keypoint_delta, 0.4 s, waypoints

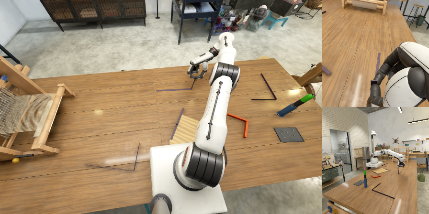R 246 666 655, -9 90 -43, -99 -5 11, 0, tips 25 58 154, 26 76 156, 9 63 91, -15 60 82, -31 59 74. Base. Camera 789, 0 85 53, 100 0 0

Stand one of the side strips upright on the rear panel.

R500502501500499499500499499t500498500i500502500m500500500r500500500l500500499 B500500500
